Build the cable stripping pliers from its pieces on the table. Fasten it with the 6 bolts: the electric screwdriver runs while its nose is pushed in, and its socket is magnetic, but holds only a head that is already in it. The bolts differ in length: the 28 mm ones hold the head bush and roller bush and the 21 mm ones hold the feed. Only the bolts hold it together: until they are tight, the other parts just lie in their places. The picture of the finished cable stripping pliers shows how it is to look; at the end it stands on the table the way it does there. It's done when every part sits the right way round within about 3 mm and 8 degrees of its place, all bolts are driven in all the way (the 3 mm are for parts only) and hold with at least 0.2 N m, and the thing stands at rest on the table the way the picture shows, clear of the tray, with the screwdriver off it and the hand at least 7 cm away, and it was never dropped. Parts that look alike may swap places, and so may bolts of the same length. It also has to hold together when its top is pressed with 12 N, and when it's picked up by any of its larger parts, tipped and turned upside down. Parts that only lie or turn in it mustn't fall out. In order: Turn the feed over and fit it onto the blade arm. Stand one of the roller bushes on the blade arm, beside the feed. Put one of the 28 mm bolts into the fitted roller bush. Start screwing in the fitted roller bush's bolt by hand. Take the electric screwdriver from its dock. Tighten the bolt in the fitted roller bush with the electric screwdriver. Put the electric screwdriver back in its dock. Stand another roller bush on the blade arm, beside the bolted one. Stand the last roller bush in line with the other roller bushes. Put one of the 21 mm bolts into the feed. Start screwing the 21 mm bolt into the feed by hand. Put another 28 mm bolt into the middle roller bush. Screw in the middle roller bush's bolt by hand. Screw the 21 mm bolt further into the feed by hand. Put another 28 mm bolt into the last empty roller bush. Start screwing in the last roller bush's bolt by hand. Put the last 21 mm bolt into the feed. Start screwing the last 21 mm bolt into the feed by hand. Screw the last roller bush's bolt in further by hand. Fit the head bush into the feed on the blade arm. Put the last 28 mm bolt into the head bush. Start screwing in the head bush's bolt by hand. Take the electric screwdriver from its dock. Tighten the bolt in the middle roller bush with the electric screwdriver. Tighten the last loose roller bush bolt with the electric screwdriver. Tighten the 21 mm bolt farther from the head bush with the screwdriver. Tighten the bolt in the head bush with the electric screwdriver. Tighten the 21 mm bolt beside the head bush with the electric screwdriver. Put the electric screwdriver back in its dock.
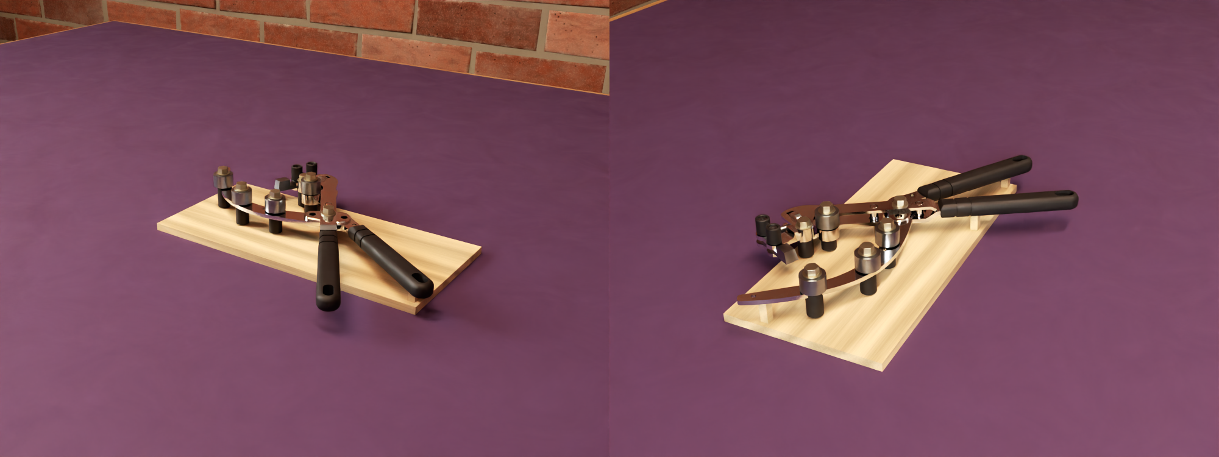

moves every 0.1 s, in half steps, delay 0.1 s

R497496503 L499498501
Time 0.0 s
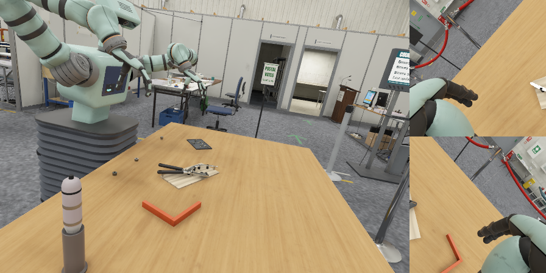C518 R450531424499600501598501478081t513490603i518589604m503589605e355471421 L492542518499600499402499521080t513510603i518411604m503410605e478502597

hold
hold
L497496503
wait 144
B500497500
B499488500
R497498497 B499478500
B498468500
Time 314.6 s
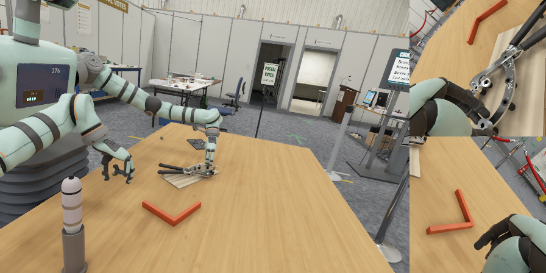C518 R453585388498600501600502495029t513511605i512568606m505536562e397561325 L518607483499600500486500599021t513478605i520445606m506443606e446560518

hold
Lt499500500m500501500
hold
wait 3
L497492500
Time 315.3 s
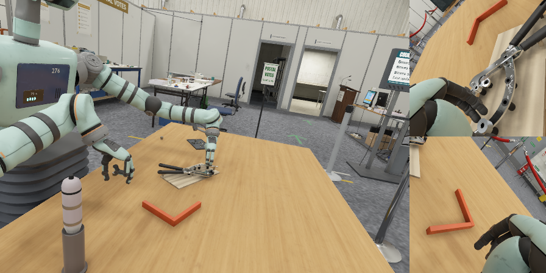C518 R453585388498600501600502495029t513511605i512568606m505536562e397561325 L518607483499600500486500599024t513479605i520443605m506442605e446560518

L500484500
L501472499
L506460500
L514450499
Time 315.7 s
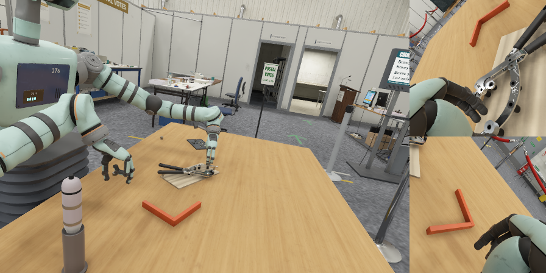C518 R453585388498600501600502495029t513511605i512568606m505536562e397561325 L519602483499600500486500599024t512479605i520443605m506442605e447558518

L516452501
L511464502
L506480503
L499490501
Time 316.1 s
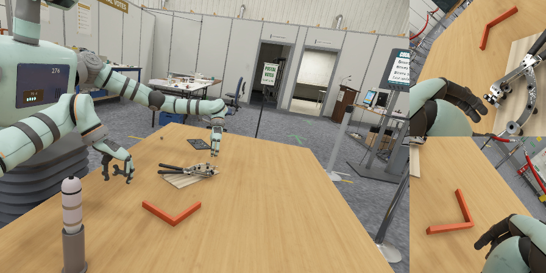C518 R453585388498600501600502495029t513511605i512568606m505536562e397561325 L522595483499600500486500599024t512479605i520443605m506442605e450553516

hold
hold
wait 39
B500501500
B500507500
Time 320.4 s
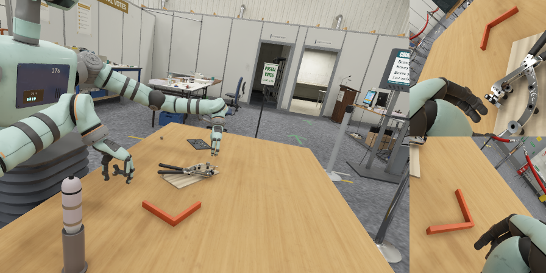C518 R453585388498600501600502495029t513511605i512568606m505536562e397561325 L522594483499600500486500599024t512479605i520443605m506442605e450553517

B501518500
B501529500
B501539500
B501548499
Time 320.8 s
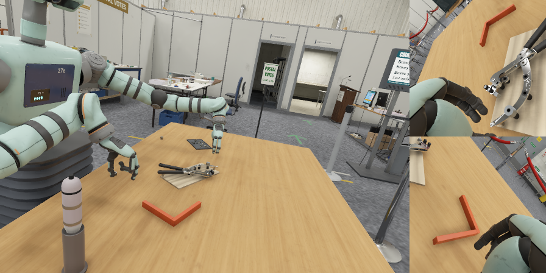C518 R456585400498600501600502495029t513511605i512568606m505536562e400561337 L525594495499600501486499599024t512479605i520443605m506442605e453553529

B502555499
B502560500
B502563500
B502565499
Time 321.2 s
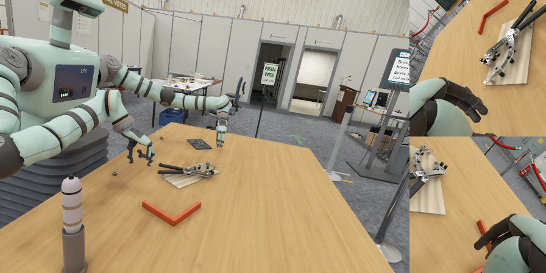C518 R462585425498600501600502495029t513511605i512568606m505536562e406561362 L531594520499600500487500599024t512479605i520443605m506442605e459553554

B502564499
B502560500
B502555500
R497498494 B502549500
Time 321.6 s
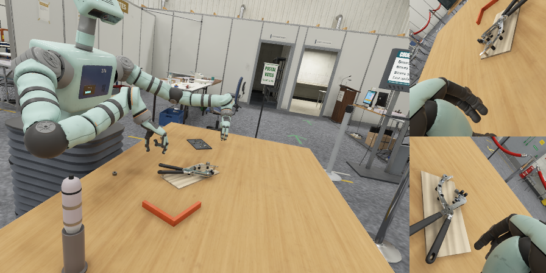C518 R469585452498600500600502495029t513511605i512568606m505536562e412561388 L538595547499600500487500599024t512479605i520443605m506442605e466553580

B501541500
B501531500
B501521500
B500510500
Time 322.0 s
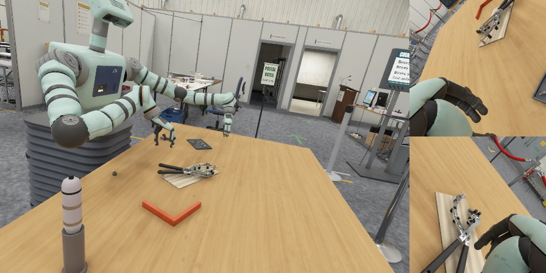C518 R472585466498600500600502495029t513511605i512568606m505536562e416561402 L542595561499600500487500599024t512479605i520443605m506442605e469553594

hold
hold
hold
hold
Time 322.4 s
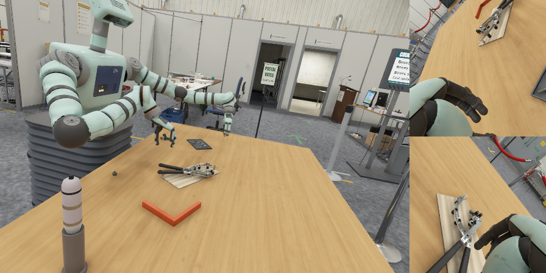C518 R472585465498600501600502495029t513511605i512568606m505536562e416561403 L541594560499600500487499599024t512479605i520443605m506442605e469553594

hold
hold
hold
hold
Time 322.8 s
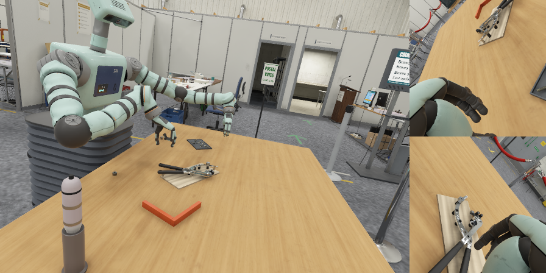C518 R472585466498600501600502495029t513511605i512568606m505536562e416561403 L542594561499600500487500599024t512479605i520443605m506442605e469553594

hold
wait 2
Lt500503501i500495502m500503498
Lt500513501i498485502m499514489
Lt500523501i496477501m499519475
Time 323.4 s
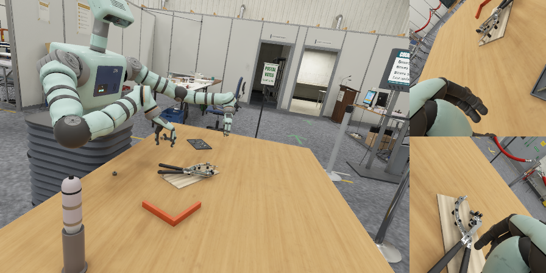C518 R472585466498600501600502495029t513511605i512568606m505536562e416561403 L542594561499600500487500599025t512480605i520442605m506443605e469553594

Lt500527498i496475498m499516466
Lt500521497i495482496m501507472
Li496491497m501500484
Lm501501492
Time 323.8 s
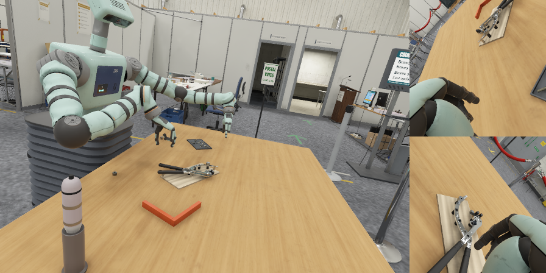C518 R472585466498600501600502495029t513511605i512568606m505536562e416561403 L542594561499600500487500599057t512508604i515413605m505463568e469553594

Lm500501496
hold
Rm500500501
Rt500496500i501505500m499500507
Rt500489501i504512501m499506524
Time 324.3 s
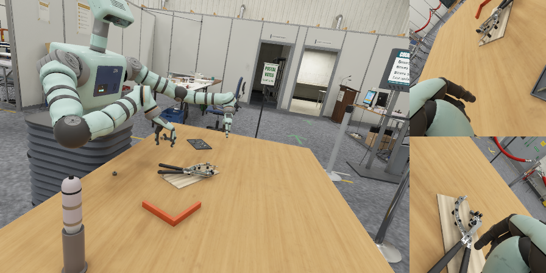C518 R472585466498600501600502495029t513511605i512568606m505536562e416561403 L542594561499600500487500599061t512511603i513411604m505463563e469553594

Rt500482500i506518500m499529539
Rt500483498i504515498m501548534
Ri502509498m501547519
Ri502505499m500527504
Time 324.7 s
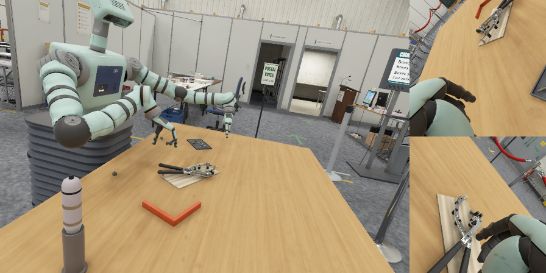C518 R472585466498600501600502495065t513495605i518585605m505559601e416561403 L542594561499600500487500599061t512511603i513411604m505463563e469553594

Rm500512500
Ri502500500m500505500
Rt500499500
hold
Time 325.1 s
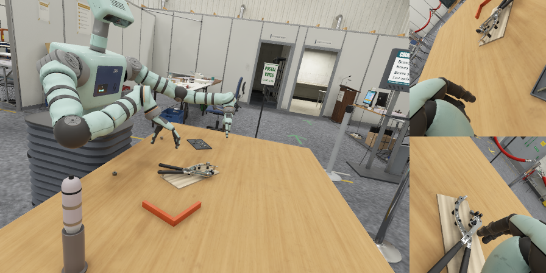C518 R472585466498600501600502495081t513489603i520588605m505590605e416561403 L542594561499600500487500599061t512511603i513411604m505463563e469553594

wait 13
Lt501498501i500507502
L493496502t501492502i500513496
L489496503500496500500t500490498i499516490
L472494512500490500500t500488494i500513487
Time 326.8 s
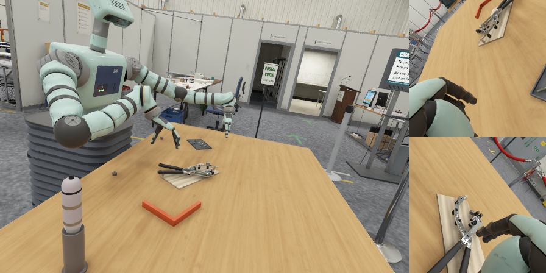C518 R472585466498600501600502495081t513489603i520587605m505590606e416561403 L541594561499600500487500599055t513509604i513418605m505463563e469553595

L450494522500482500500t500491493i500509490
L430494531500474500500i501510495
L416494534497470500500t496501492i501510499
L411498534499468501500i501511500
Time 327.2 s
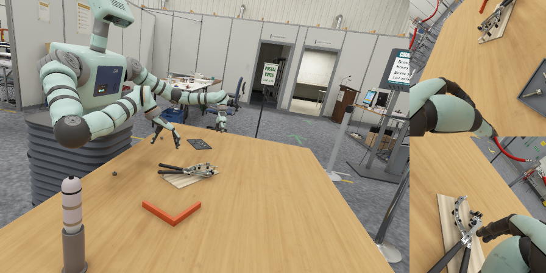C518 R472585466498600501600502495081t513489603i520587605m505590606e416561403 L530594566500600501471499596029t513491607i513436591m505463563e454562614

L415502533499468501500t499501488i501511500
L427510528499474501500t500494492i501505500
L441520525499480501500t501490495i501504500
L458528519499486501500t501490497i500502500
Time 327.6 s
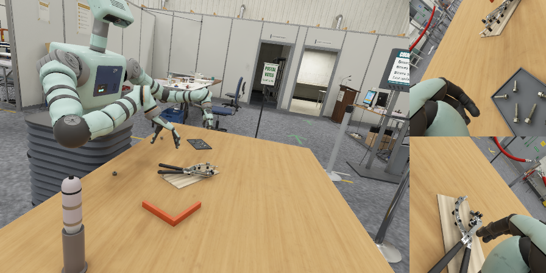C518 R472585466498600501600502495081t513489603i520587605m505590606e416561403 L513596573500600500451500587022t513489592i515446592m505464563e437564628

L474528511499490501500t501490499e469520504
L485518505t501489500
L492506500501498501500t500497500i500502499
Lt500495497i501508496m500500498
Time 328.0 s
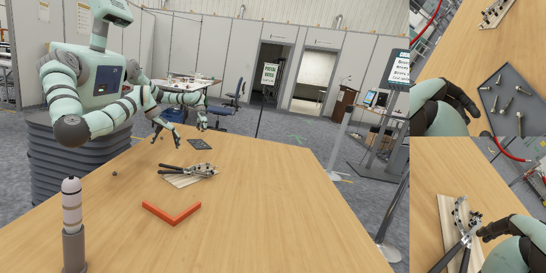C518 R472585466498600501600502495081t513489603i520587605m505590606e416561403 L508601575499600500445500583009t514477591i515448592m505464563e432567629

L497498500500500500500t501489494i503514492m500500497
Lt502483491i504517489
Lt502487494i502509494m500500497
Lt500504504i498489506m500500502
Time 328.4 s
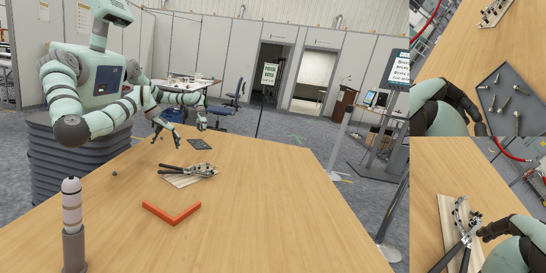C518 R472585466498600501600502495081t513489603i520587605m505590606e416561403 L508601575499600500445500583000t515468586i517459586m505464560e432567629

Lm500500502
hold
Lm500500502
hold
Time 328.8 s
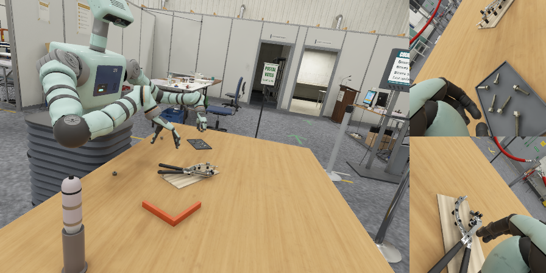C518 R472585466498600501600502495081t513489603i520587605m505590606e416561403 L508601575499600500445500583004t515472590i515448592m505464561e432567629

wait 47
Rt500504501i500496500m500495499 L499496499
R499498499501502501500t500510501i500490500m500490499 L499494499
R500498500502504504500t500511501i500489500m500488500 L499490499500498500500
R503498503502510510500t500513500m500487500 L499486499
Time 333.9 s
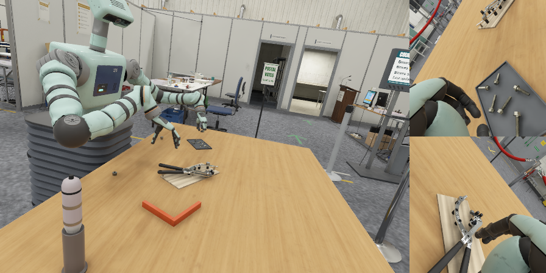C518 R472585466497600501600503494073t513496605i520579607m505583605e416561403 L508601575499600500444500583004t515473590i515448592m505464563e432567629

R506500505503516517500t500512500i500493499m500487500 L497484500500492500500
R507502507505520524500t500512500i500489500m500488500 L496490502500482500500
R509502508508524527500t500513500i500488500m500488500 L494498503500474500500
R509502508509524525500t500512500i500488500m500488500 L492506503500468500500
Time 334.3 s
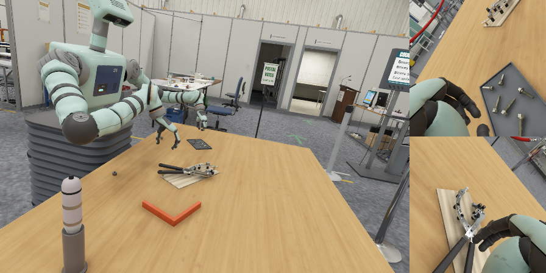C518 R473586467483598506597518481045t513510605i520568605m505568605e423557407 L507599576499600500436499577004t515473590i515448592m505464563e431566631

R507502507511524524500t500510500i500489500m500490500 L492510503500464500500
R509502505512524525500t500503500i500495500m500495500 L492510503500464500500e481520496
R509502505514524524500t500503500i500496500m500497500 L490510502501464499500
R506502505515524522500m500499500 L492510503501464499500
